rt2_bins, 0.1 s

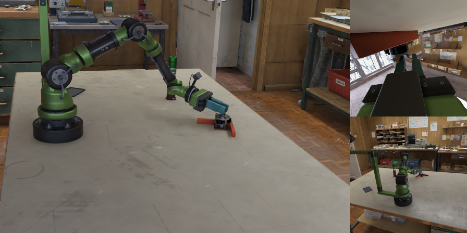R 606 -10 69, 69 -69 -20, 71 71 -1, 21. Camera -49 -1558 633, 27 90 -34, 96 -27 5

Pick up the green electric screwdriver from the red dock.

0 128 128 128 128 128 128 199
